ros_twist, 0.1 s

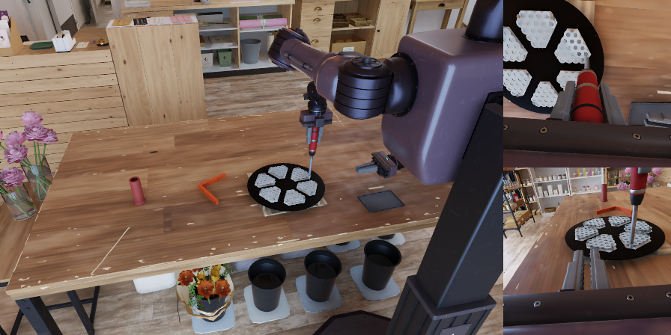R 451 -45 875, 0 99 -13, 100 0 0, 8. L 559 111 965, 0 0 -100, 0 -100 0, 29. Base. Camera -520 563 1644, 80 -16 -58, -20 -98 -1

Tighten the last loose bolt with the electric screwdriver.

right_twist: {linear: {x: 0.000, y: 0.000, z: 0.000}, angular: {x: 0.00, y: 0.00, z: 0.00}}
right_gripper: {position: 0.009}
left_twist: {linear: {x: 0.003, y: -0.004, z: -0.017}, angular: {x: 0.00, y: 0.00, z: 0.00}}
left_gripper: {position: 0.000}
cmd_vel: {linear: {x: 0.000, y: 0.000}, angular: {z: 0.00}}
